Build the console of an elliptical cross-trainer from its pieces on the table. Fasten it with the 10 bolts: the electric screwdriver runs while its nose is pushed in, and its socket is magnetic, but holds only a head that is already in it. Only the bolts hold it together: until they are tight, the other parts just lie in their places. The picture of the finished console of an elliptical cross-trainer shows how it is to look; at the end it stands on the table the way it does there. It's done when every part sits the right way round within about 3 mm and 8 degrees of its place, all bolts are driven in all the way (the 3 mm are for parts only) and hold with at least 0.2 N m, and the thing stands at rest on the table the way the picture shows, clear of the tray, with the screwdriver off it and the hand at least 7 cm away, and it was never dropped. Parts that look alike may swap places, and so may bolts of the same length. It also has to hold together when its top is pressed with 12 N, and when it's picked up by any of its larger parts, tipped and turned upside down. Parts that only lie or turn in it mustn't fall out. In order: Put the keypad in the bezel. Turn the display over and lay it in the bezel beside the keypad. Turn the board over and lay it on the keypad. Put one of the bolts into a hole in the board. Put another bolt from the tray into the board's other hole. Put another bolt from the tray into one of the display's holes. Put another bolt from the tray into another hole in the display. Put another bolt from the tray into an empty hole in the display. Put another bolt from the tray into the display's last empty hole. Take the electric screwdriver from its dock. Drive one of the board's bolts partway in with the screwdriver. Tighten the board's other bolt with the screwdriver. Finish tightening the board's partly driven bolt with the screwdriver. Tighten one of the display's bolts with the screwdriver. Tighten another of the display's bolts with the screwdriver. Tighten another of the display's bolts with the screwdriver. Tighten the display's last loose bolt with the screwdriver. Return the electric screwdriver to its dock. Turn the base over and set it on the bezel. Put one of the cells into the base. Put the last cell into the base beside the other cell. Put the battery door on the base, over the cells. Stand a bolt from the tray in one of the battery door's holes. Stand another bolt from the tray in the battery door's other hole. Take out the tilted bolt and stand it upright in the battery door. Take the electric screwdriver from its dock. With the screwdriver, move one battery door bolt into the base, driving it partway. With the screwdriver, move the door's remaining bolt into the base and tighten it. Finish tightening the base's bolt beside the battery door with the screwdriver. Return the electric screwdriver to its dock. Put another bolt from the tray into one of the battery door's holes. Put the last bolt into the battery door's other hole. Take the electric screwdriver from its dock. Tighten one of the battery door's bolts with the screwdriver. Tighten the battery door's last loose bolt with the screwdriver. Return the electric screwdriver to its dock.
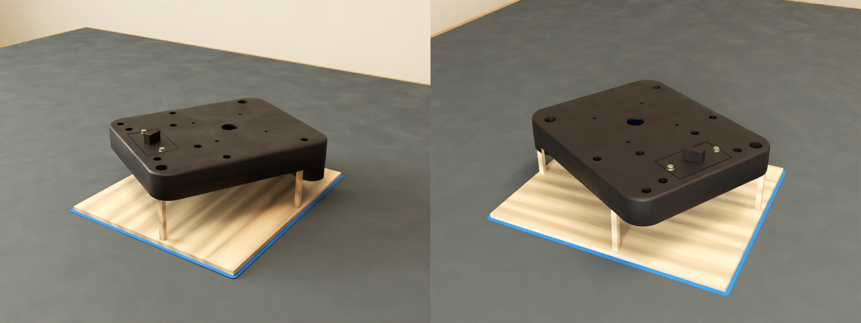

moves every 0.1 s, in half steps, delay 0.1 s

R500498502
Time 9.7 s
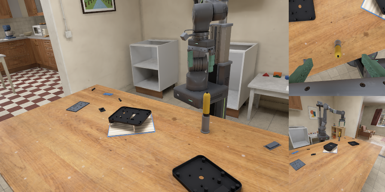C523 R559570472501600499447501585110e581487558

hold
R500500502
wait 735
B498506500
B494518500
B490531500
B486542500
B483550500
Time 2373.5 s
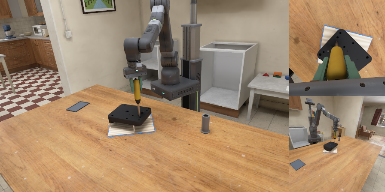C523 R483601497500600502408501461034e524499567

R500506502
hold
R500508502
hold
hold
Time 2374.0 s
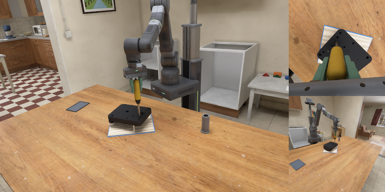C523 R483601497500600501408501461034e524500566

hold
hold
hold
hold
hold
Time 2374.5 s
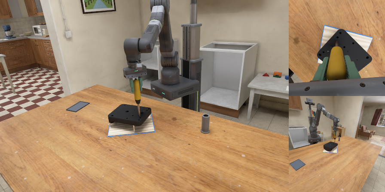C523 R483601497500600502408501461034e524500566

hold
R502508502
hold
R500506502
R500506502
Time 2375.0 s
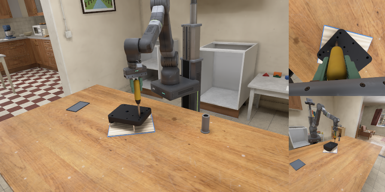C523 R483602497500600501408501461034e524500566

hold
hold
hold
hold
R500508502
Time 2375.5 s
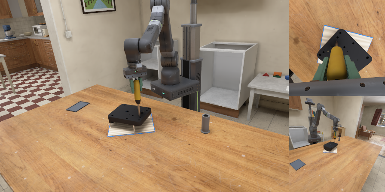C523 R483602497500600502408501461034e524500566

hold
R500506502
hold
hold
hold
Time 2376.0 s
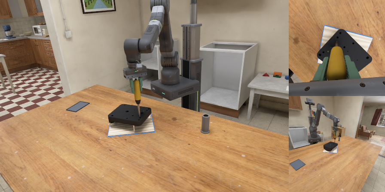C523 R483602497500600502408501461034e524500566

hold
hold
R502508502
hold
hold
R500508502
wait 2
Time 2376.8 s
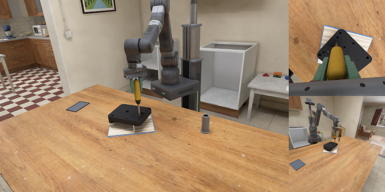C523 R483602497500600501408501461034e524500566

hold
hold
R500506502
R500502502500496500500
R500496502500492500500
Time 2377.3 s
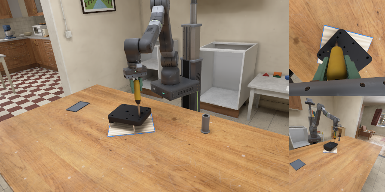C523 R483602497500600502408501461034e524500566

R499494504
R499496504
hold
R502496502
hold
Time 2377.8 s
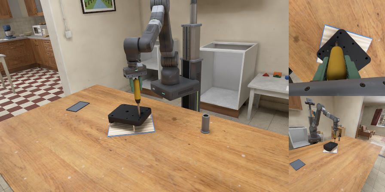C523 R483601497500600502409501458034e524499567

R502494502
R499492504
R499490504
R499486504
R499484504
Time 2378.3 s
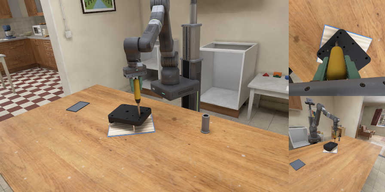C523 R483600497500600501409501458034e524499567

R502480502
R502476500
R502474498
R502474498
R504478499
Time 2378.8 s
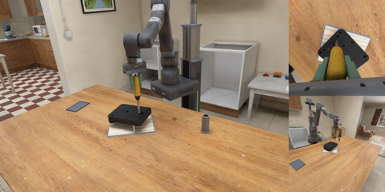C523 R483595496500600502409501458034e525498569

R504484499
hold
R502494502
hold
hold
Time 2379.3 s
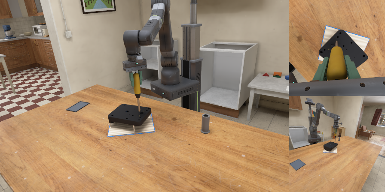C523 R484592495500600502409501458034e525498569

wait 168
R500494502
R500486502
R504478503
R508472501498498500500
R522470499
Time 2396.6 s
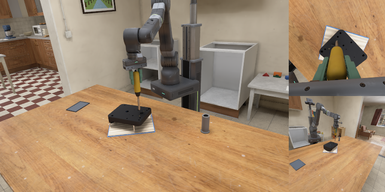C523 R484589495500600501409501458034e526497570

R556466492500496500500
R583468484
R595476484500496500500
R597490485498494500500
R602498483
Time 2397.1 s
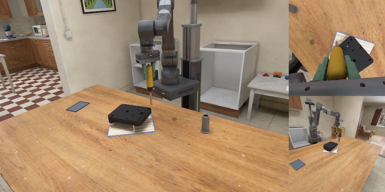C523 R504583492500600501411501454034e533495573

R602500483500496500500
R600500483500496498500
R599500485500496498500
R599502485498496500500
R598506483498496500500
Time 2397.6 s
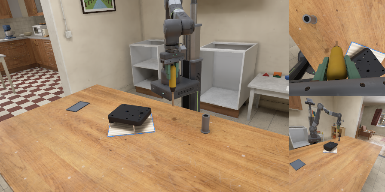C523 R532584487500600501413501451034e543495573

R596506482500496498500
R596508482500496498500
R596514482500496500500
R589518485498496500500
R575518489498496498500
